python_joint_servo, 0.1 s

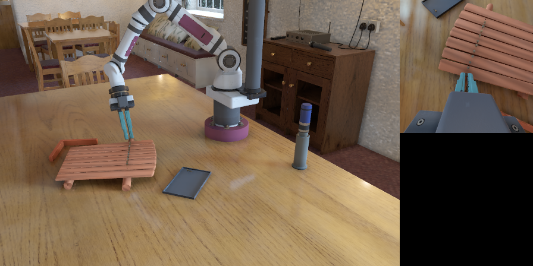R joints 25 44 104 20 59 -152, 371 -53 51, 2 49 -87, 99 -10 -3, 6. Camera 664 1038 550, -43 -81 -41, -88 47 -1
arm.servo_j([0.437, 0.769, 1.814, 0.356, 1.021, -2.657])
arm.gripper.move(0.006)

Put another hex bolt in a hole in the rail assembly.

arm.servo_j([0.437, 0.773, 1.814, 0.359, 1.018, -2.659])
arm.gripper.move(0.000)
